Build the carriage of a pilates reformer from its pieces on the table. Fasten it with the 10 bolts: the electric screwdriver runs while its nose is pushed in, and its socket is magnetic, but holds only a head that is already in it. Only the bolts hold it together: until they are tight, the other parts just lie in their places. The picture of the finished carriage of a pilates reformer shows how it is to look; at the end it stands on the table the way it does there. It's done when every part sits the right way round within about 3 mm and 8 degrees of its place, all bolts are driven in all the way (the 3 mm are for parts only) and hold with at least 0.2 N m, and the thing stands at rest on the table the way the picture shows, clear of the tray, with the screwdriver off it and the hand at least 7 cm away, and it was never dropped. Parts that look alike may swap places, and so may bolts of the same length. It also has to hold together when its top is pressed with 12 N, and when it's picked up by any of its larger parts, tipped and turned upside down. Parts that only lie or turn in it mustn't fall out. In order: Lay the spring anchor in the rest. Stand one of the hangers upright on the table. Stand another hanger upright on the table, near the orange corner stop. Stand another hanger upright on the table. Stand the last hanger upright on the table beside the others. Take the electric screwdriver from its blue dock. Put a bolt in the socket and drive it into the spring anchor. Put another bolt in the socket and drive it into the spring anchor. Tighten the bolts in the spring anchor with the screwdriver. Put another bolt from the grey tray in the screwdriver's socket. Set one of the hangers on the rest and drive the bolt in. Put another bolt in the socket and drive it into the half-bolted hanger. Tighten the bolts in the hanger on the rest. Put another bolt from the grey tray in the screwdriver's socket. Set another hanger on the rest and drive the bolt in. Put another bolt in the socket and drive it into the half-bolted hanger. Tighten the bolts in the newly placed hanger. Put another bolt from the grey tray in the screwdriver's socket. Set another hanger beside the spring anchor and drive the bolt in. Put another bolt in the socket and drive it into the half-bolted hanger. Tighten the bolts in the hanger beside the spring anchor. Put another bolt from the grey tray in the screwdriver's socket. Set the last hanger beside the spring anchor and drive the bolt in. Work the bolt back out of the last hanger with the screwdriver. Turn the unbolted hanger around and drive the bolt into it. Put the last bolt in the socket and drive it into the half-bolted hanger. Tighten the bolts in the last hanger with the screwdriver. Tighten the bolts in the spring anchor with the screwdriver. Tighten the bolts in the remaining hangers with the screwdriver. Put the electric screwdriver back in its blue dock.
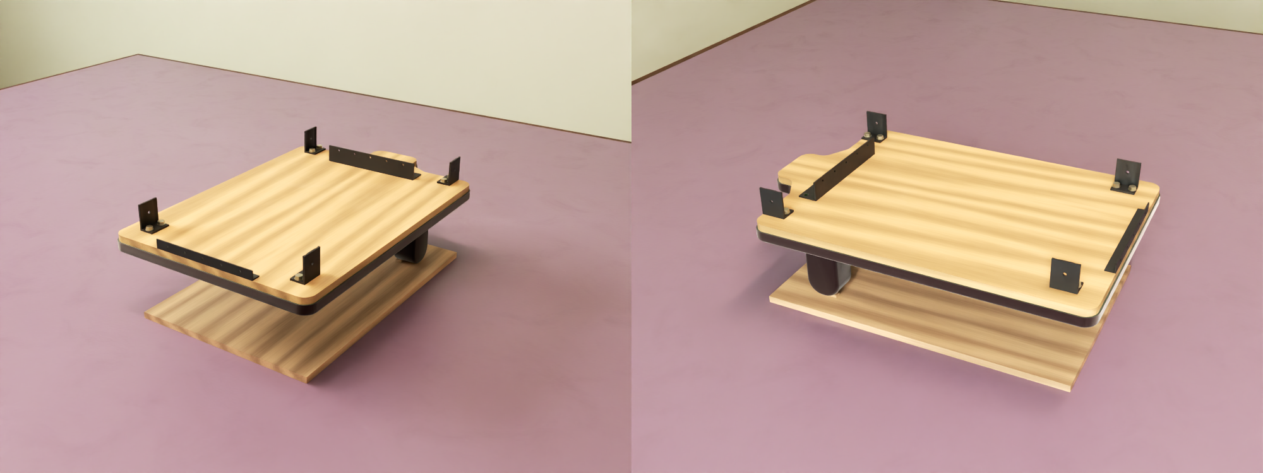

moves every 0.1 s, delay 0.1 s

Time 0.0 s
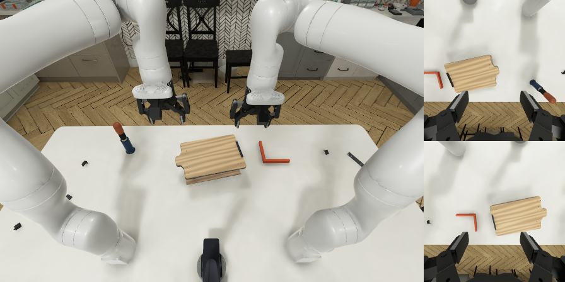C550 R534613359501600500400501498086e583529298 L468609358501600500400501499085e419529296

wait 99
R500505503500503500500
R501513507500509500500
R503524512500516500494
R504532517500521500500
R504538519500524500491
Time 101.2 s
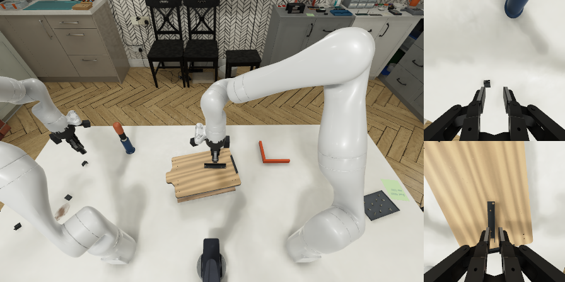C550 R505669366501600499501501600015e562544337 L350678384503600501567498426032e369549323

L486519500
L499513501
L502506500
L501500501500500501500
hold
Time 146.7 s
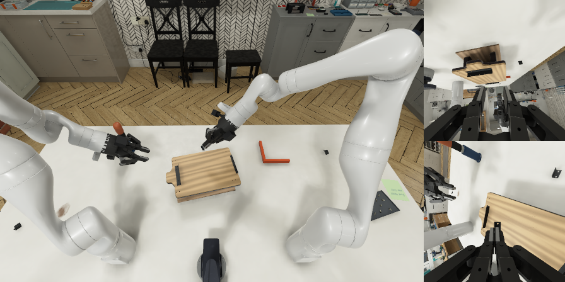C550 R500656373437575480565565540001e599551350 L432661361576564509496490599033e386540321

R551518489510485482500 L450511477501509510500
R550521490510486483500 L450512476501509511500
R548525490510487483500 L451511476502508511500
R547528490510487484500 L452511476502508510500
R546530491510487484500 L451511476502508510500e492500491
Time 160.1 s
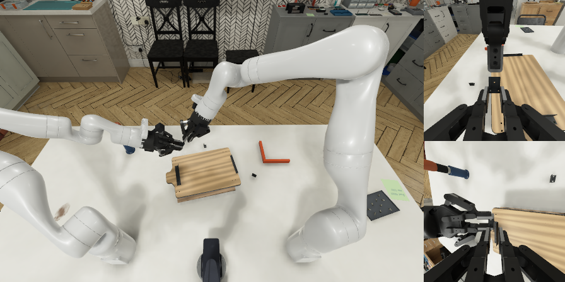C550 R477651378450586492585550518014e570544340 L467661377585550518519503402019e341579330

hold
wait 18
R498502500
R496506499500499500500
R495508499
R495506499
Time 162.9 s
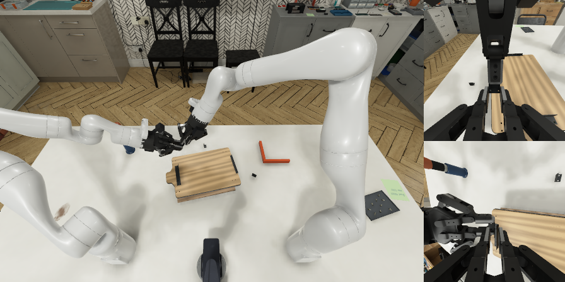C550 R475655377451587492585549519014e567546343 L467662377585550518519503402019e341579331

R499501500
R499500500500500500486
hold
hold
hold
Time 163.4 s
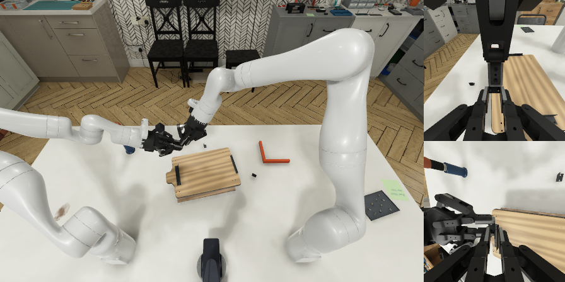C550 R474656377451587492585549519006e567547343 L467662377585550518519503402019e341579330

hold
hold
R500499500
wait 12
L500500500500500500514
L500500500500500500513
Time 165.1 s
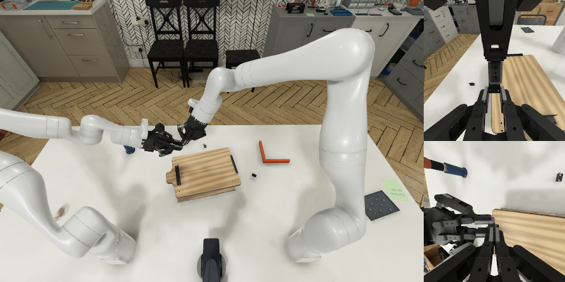C550 R474656377451587492585549519001e567547343 L467661377585550518520503402019e341579330

hold
hold
L497498499
L489494497
R503499501500499500500 L478489496e498482472
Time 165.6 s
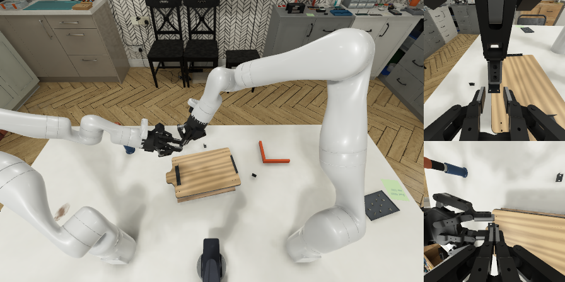C550 R474656377451587492585549519001e567546343 L467661377585550518520503402033e341579330

R509495503500498499500 L468485496
R518498511502495497500 L460482497
R528510521504489494500 L452481498
R535523527505484491500 L449482499
R538528529505483490500 L450484500
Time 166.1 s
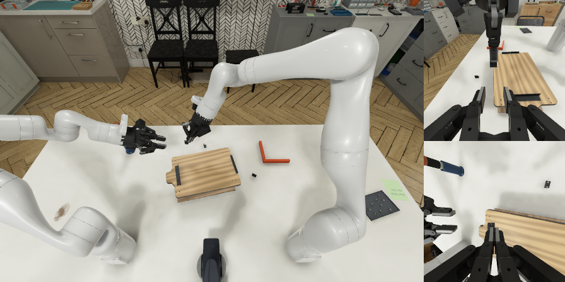C550 R481656382456589491585545528001e569547344 L449653375585550519520503402033e340569309

R538528529506482490500 L457487500
R540528531507482489500 L469491500
R539528531507482489500 L482495499
R539528532507483489500 L492498500
R540530533506483489500
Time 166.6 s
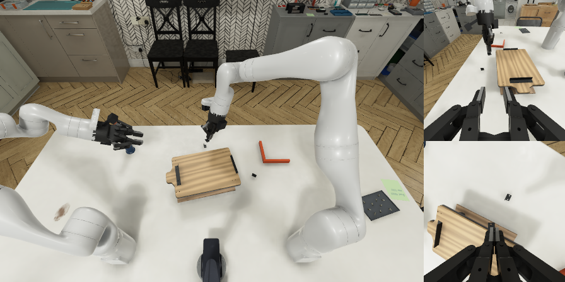C550 R502670398477597490576525559001e568556356 L429647375585550519520503402033e339566296

R538529533506482490500
R535529532507483490500
R532530528507485491500
R524529520505488493500
R512527511
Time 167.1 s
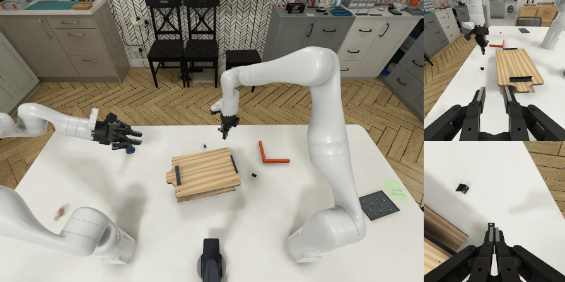C550 R520684413495600496559506581001e567566365 L428647375585550518520503402033e339566296

R503521504
R499513500501500499500
R499506500
R498504500
R499505500
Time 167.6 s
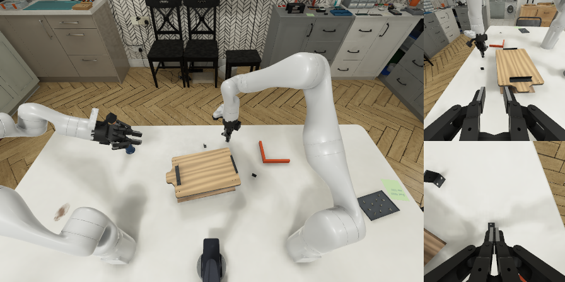C550 R524695418501600499552501585001e565570368 L429647375585550518520503402033e339566296

R499504499
R499503499
hold
hold
hold
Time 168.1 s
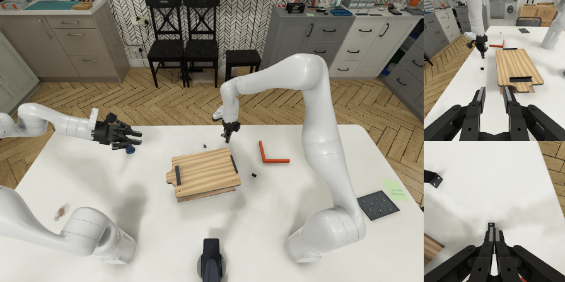C550 R524697417501600499552501585001e564571369 L429647375585550518520503402033e339566296

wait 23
R500500501500500501514
R500500501500500501507
R501500500500500500500
hold
R500499500
R500491500
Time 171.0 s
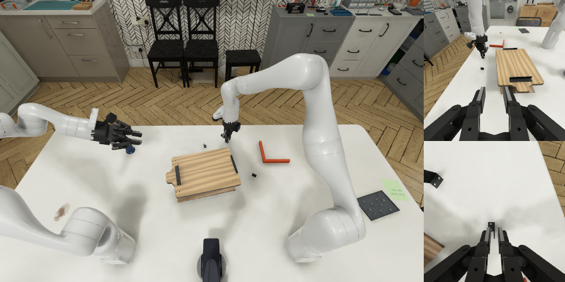C550 R524697417500600499552501585013e565571369 L429647375585550518520503402033e339566296

R501483500
R509476499500501500500
R520477497500503500505
R535484496500505500500e526483490
R545493493499507500504
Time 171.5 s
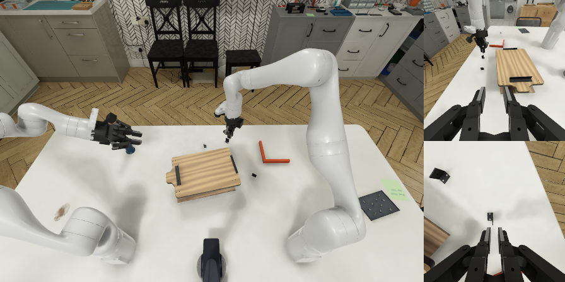C550 R528689417500600499554500584013e568565365 L428647375585550518520503402033e339566296

R553501492499508500500
R553501494500508500500
R553501493500508500500
R553500492500508500503
R553498493500507500500
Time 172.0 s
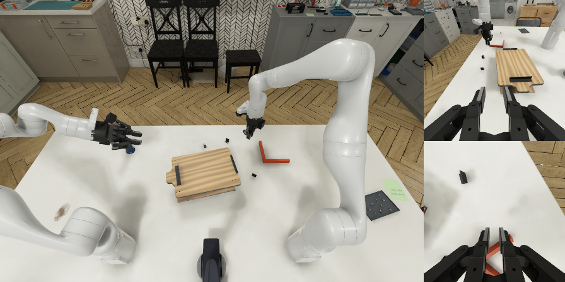C550 R552687414500600499564501577017e584558360 L428647375585550518520503402033e339566296

R553499494499508500505
R553498494500508500500
R553498494500508500500
R554497494500508500500
R554498494500508500503
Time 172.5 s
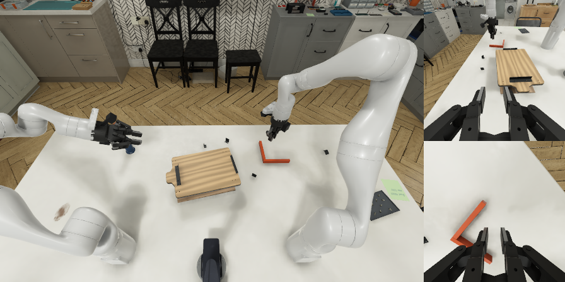C550 R583687410500600499575501566022e599554354 L429647375585550518520503402033e339566296

R553499495500507500500
R552501495499507500500
R552500495499508500500
R553500493500508500504
R553499494500508500500
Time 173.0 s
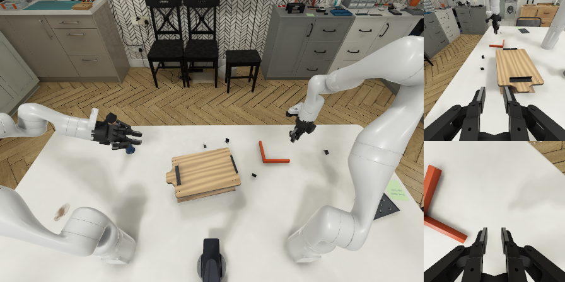C550 R608686407500600499583501556025e613554349 L429647375585550518520503402033e339566296

R552500493500508500500
R551500494500508500500
R553500493500508500503
R551502494500507500500e526509493
R546506493500506499500
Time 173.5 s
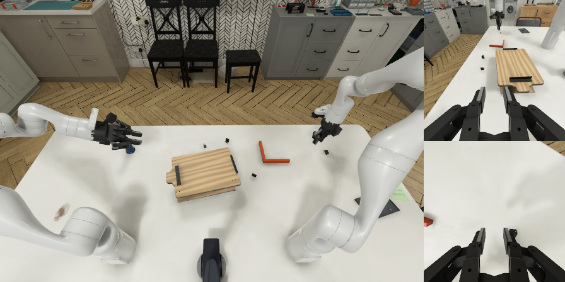C550 R636686403499600499590501543033e626556344 L429647375585550518520503402033e339566296

R528511496500504499500
R510515498
R500511500500500500500
hold
hold
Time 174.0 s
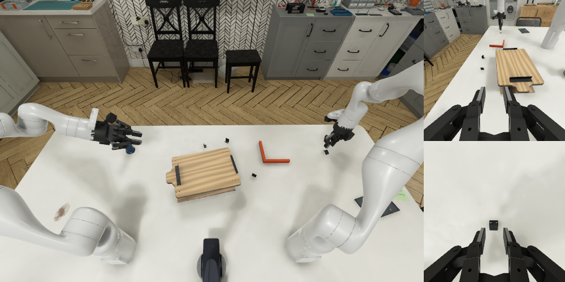C550 R652691401499600499593501536032e633561344 L429647375585550518520503402033e339566296

hold
R500500500
hold
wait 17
R499505500
R499513501500501500500
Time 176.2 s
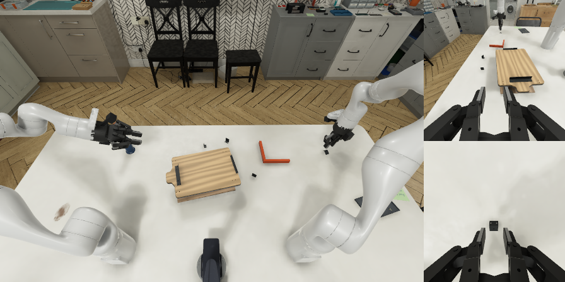C550 R652691401499600499593501536032e633561344 L428647375585550518520503402033e339566296

R499518500
R500517500
R500513500
R500509499
R501505500
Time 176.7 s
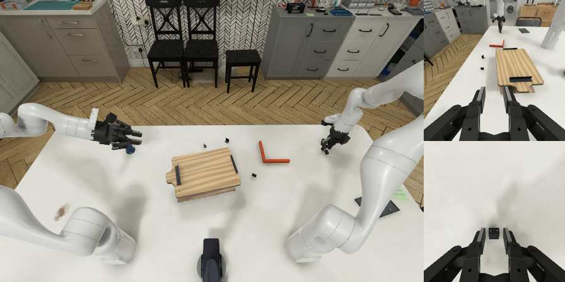C550 R651699401499600499594501535032e634564347 L429647375585550518520503402033e339566296

R500504500
R499503499
hold
R500500500
R500500501500500500468
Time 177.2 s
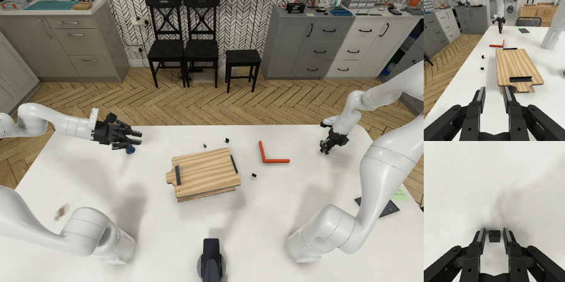C550 R651700401499600499594501535032e635565348 L429647375585550518520503402033e339566296

hold
R500500500
hold
hold
hold
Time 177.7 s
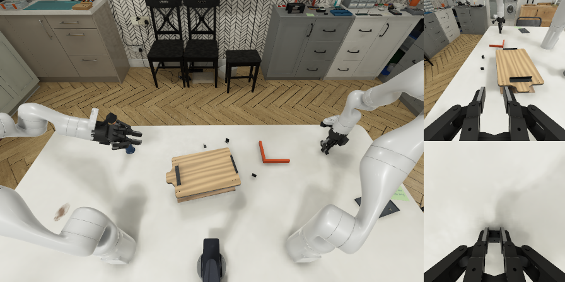C550 R651700401499600499594501535020e635565348 L429647375585550518520503402033e339566296

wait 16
R500498500 L502500500499500500503
R500490500 L510500502496498501503
R499481501 L520500504492497502497
R499474501 L534500506486495502500
R496472500499502501500 L542500509481492503492
R485471498496507504500 L547499509480492504500
